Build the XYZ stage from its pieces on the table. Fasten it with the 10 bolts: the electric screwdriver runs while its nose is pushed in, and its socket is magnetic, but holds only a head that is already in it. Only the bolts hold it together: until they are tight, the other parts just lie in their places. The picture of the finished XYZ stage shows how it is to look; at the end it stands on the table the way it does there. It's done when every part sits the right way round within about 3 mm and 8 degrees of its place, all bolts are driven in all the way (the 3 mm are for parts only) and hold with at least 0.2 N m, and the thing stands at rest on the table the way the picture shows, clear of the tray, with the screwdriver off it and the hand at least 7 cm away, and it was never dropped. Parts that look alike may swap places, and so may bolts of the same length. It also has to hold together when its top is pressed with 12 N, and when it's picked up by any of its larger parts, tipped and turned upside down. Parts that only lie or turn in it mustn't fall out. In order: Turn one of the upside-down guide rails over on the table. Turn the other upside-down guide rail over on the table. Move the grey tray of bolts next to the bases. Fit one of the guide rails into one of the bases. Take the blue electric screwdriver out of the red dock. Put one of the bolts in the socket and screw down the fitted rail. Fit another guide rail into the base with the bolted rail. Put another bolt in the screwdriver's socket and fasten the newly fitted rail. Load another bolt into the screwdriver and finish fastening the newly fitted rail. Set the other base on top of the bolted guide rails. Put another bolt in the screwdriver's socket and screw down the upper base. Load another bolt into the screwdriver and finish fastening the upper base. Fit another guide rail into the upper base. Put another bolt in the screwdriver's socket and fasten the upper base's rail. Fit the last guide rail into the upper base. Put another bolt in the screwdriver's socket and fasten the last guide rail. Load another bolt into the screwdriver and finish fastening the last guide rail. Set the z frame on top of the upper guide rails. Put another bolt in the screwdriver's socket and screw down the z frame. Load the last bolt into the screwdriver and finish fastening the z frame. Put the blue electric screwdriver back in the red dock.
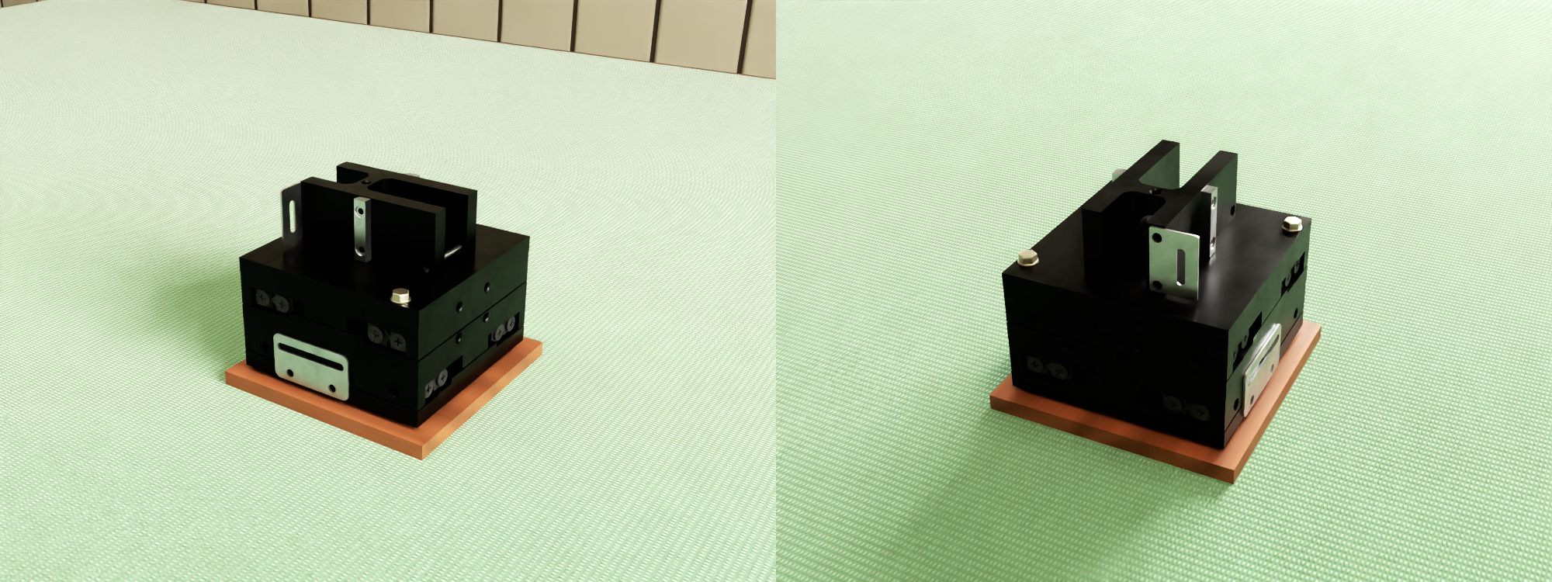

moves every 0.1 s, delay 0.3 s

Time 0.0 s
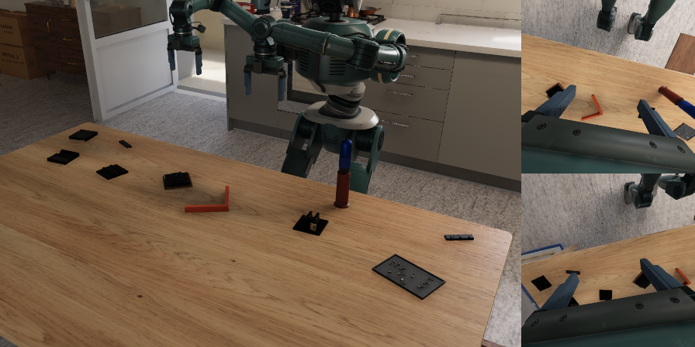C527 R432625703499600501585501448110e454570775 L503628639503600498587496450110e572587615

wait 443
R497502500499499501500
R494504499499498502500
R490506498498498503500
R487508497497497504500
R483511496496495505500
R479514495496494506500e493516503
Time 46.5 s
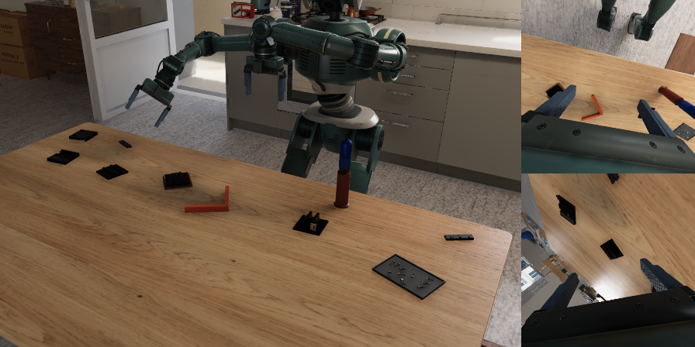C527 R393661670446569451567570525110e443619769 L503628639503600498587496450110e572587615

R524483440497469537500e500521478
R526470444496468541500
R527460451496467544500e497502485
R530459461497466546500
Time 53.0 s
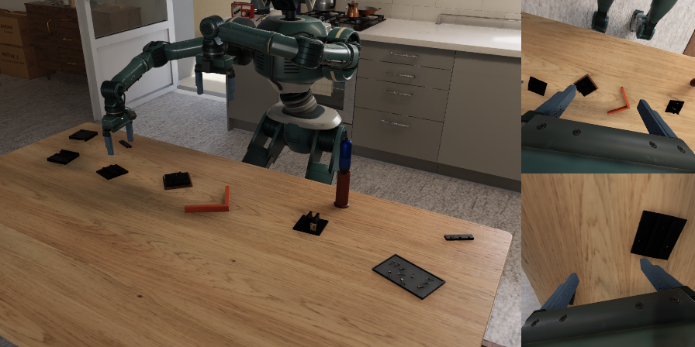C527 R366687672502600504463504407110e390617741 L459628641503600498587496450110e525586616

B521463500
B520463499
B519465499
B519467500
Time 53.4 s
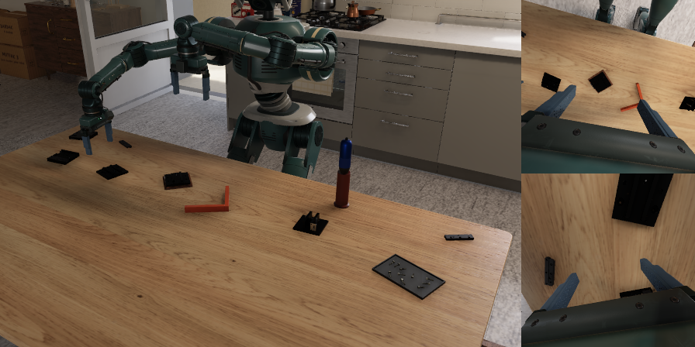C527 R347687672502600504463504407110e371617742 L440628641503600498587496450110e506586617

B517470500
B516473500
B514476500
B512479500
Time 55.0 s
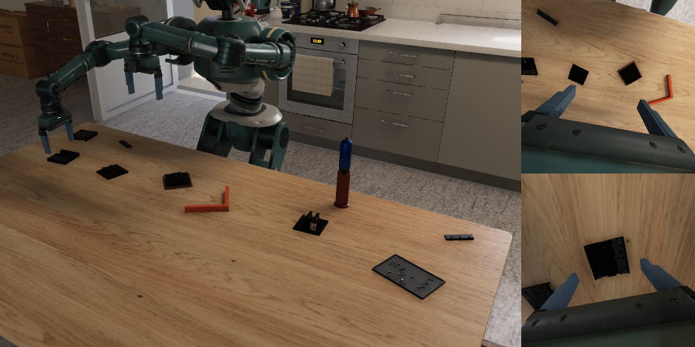C527 R315687674502600504463504407110e341617743 L407628643503600498586496450110e476586618

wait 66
R500500500500500500484
R500503500
R501507500
R502514500500500501500
R502520499
R502522498500499501500
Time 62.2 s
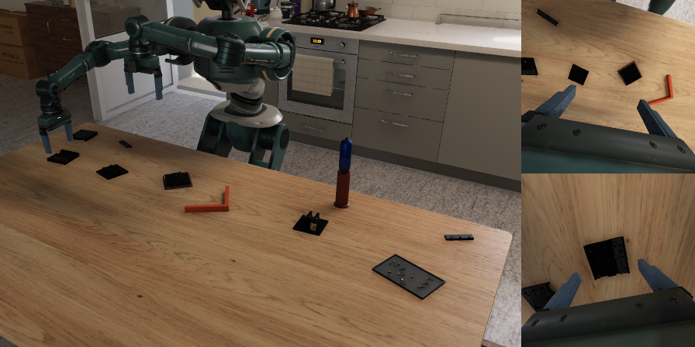C527 R315687674502600504463504407098e341617743 L407628643503600498586496450110e476586618

R502519499
R501512500
R500507500
R500503500
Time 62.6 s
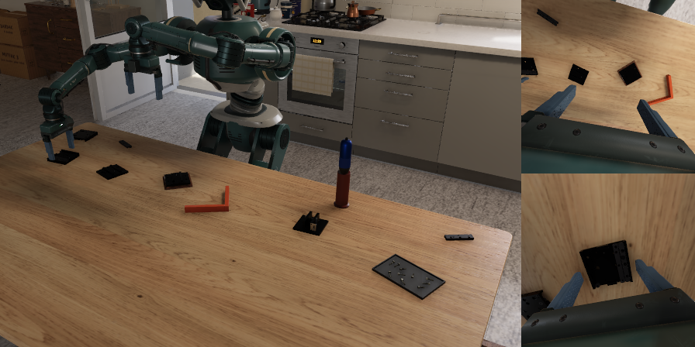C527 R316696674500600504463504407094e342621741 L407628643503600498586496450110e476586618

R500501500
hold
R500500500500500500460
R500500500500500500460
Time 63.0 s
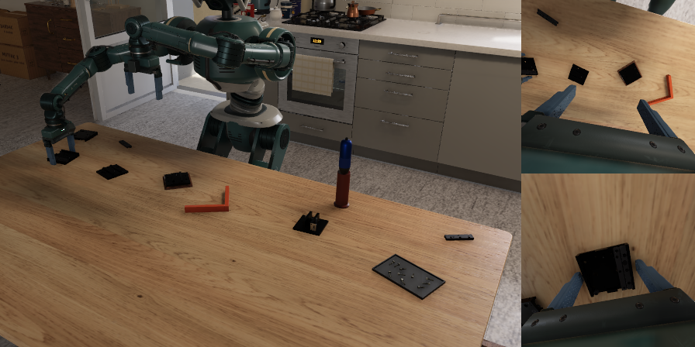C527 R316699674500600504463504407094e342621741 L407628643503600498586496450110e476586618

R500500500500500500460
R500500500500500500460
R500500499500500500490
R500500500500500500490
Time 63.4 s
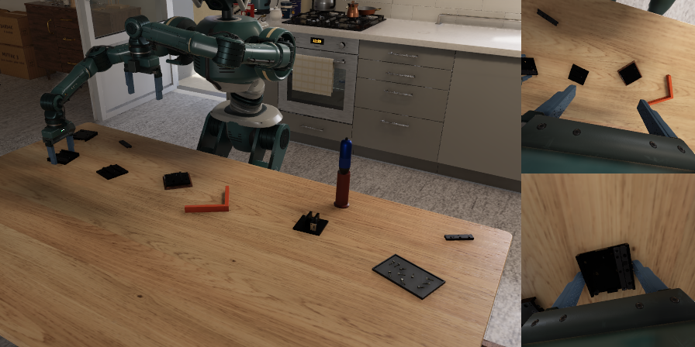C527 R316699674500600504463504407080e342621741 L407628643503600498586496450110e476586618

R500500500499500500490
hold
hold
hold
hold
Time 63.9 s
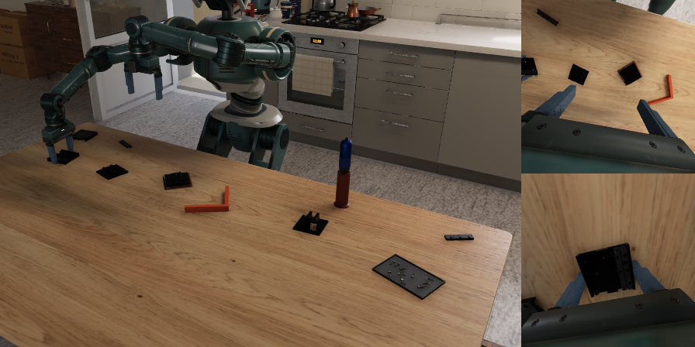C527 R316699674500600503463503407079e342621741 L407628643503600498586496450110e476586618

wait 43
R500498500 L501501500501499502500
R500493500 L504503498504496506500
R501485499 L508507496509492512500
R503475498500501499500 L512511493516488520500
R510471496498503496500 L515514490521485526500
R523473492496506492500 L518515488525483528500
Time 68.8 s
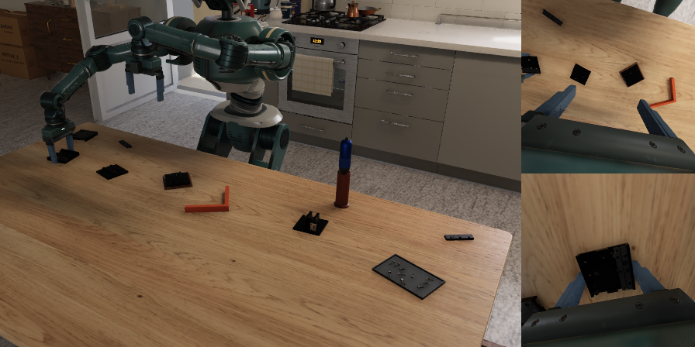C527 R316696674500600503463503407079e342620742 L408630642494600504589507455110e482589614

R535477487494509488500 L519514489528483527500
R544480483492511484500 L520513489531484526500
R548482480491512481500 L521511489532487525500
R550483480491512480500 L522510488533489525500
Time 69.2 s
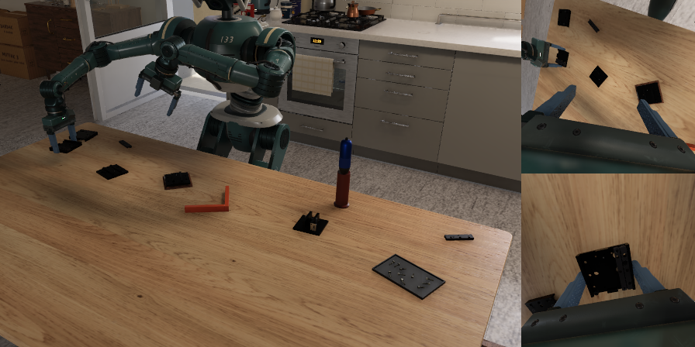C527 R325685670511599497456502410079e341618745 L415636638453583530584552487110e513610605

R549482480492512479500 L522509487534491524500
R549480481493512478500 L522510485534493522500
R548478480494512478500e500501503 L520509485531496520500
R548478480495511478500 L515506490523498515500
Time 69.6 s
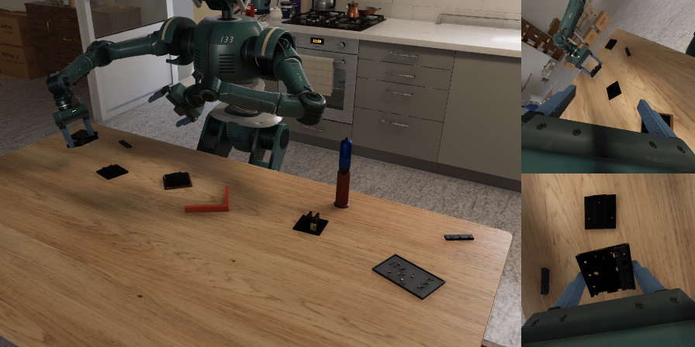C527 R343678663533593483444505418079e341618747 L423640634425546548562574526110e536627611

R549478480495511477500 L509503494514499510500
R549479480496510477500 L504501498507500505500
R549479480496509476500
R549478480497508476500
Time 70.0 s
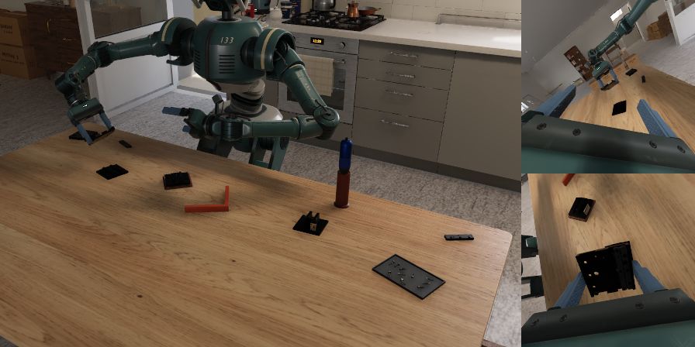C527 R366668654558574467433521428079e342620749 L431642629415504553540570559110e549645626

R548478481497508476500
R548477482498507476500
R547476483498506476500
R547476483499505475500
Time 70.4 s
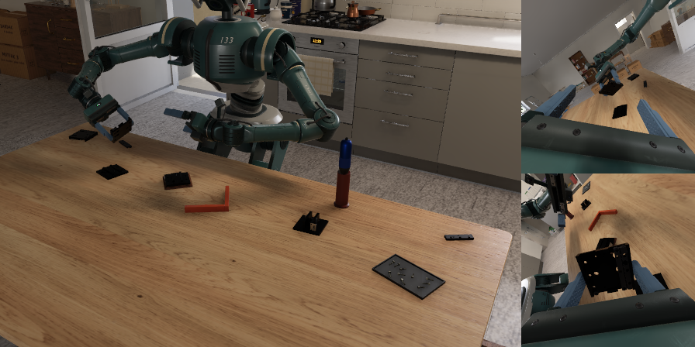C527 R387659646575549456436541435079e343625747 L431643629416501554539569560110e549646626

R547476483499504475500e508521485
R544478484499503476500
R537481486499502479500
R528486489499501485500
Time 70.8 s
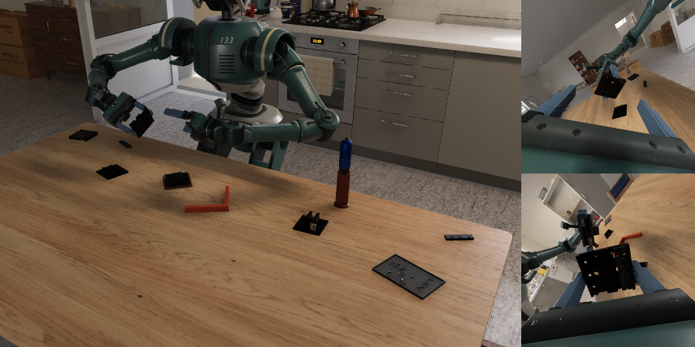C527 R405651640584523450447559439079e344631743 L431643629416501554539569560110e549646626

R518492493499500491500
R508496497
R501499500500500499500
hold
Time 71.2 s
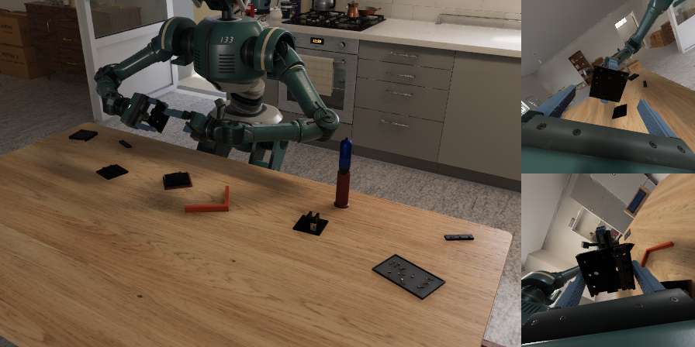C527 R420643634586499448464571439079e350642736 L431643629416501554539569560110e549646626

R500500500
hold
hold
hold
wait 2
